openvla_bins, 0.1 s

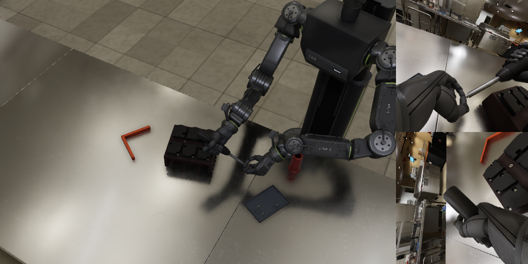R 44 74 1390, -20 69 -70, -73 37 57, 0, tips 30 55 86, 16 30 60, 5 28 59, -7 25 56, -18 25 53. L 173 124 1495, -75 4 66, 32 -84 43, 0, tips 15 -33 91, 16 -43 92, 5 -37 57, -9 -35 51, -18 -34 46. Base. Camera 1326, 0 -65 -76

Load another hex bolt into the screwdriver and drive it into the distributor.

128 128 128 128 128 128 0 128 128 128 128 128 128 128 128 128 128 128 128 128 128 128 128 128 128 128 128 128 0 128 128 128 128 128 128 128 128 128 128 128 128 128 128 128 128 128 128
